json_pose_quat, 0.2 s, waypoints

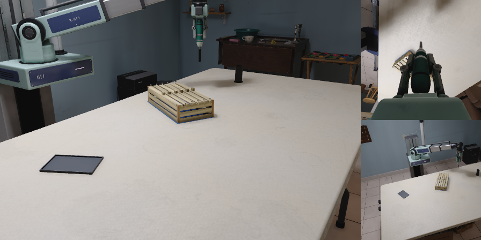R 569 502 273, 0 0 -100, 90 43 0, 30. Base. Camera 1405 -873 449, -53 77 -35, 82 57 -1
{"arm": {"position": [0.569, 0.502, 0.273], "rotation": [0.000, 0.535, 0.845, 0.003], "gripper": 0.030}, "base": [0.000, 0.000, 0.000]}

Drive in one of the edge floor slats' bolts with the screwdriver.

{"arm": {"position": [0.542, 0.399, 0.263], "rotation": [0.001, 0.536, 0.845, 0.001], "gripper": 0.000}}
